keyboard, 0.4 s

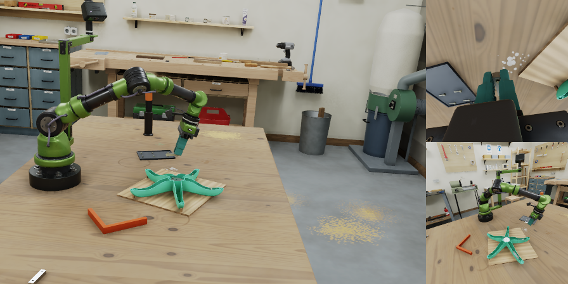R -98 561 1634, -30 95 -6, 21 0 -98, 11. Camera 626, 2 30 95, 100 -7 0

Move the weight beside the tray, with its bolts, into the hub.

> d6 r21 s54 e14 l3 x11
